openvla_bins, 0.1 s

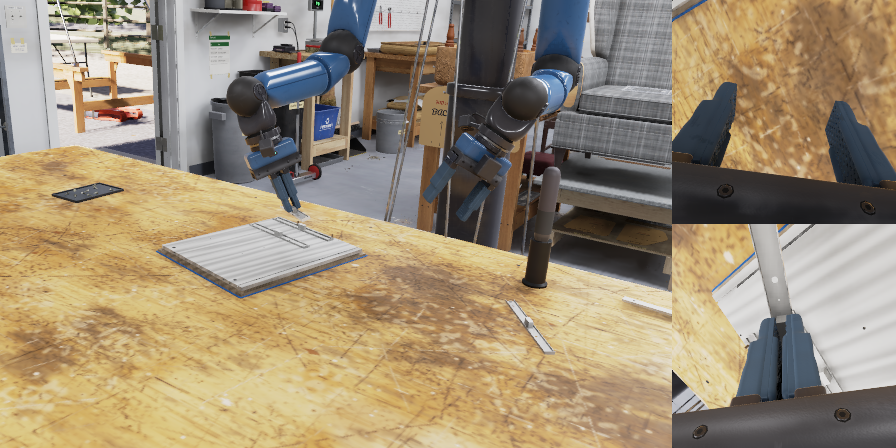R -89 -40 1258, 35 89 27, -89 41 -21, 7. L 201 -37 1150, -54 79 31, 82 40 41, 70. Base. Camera 1244, 5 -95 -32

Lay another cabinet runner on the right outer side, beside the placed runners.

120 132 135 126 112 136 0 145 133 120 131 124 121 191 128 128 128
